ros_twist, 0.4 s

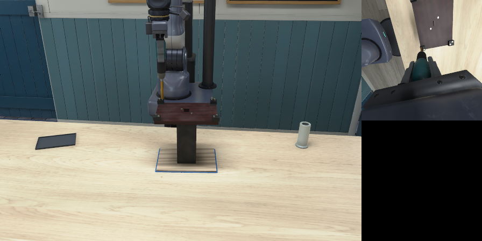R 417 10 359, 0 0 -100, 98 18 0, 34. Base. Camera 1507 201 649, -90 -10 -43, -11 99 -1

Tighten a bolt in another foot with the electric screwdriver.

twist: {linear: {x: 0.001, y: 0.001, z: -0.001}, angular: {x: 0.00, y: 0.00, z: 0.00}}
gripper: {position: 0.000}
cmd_vel: {linear: {x: 0.000, y: 0.000}, angular: {z: 0.000}}
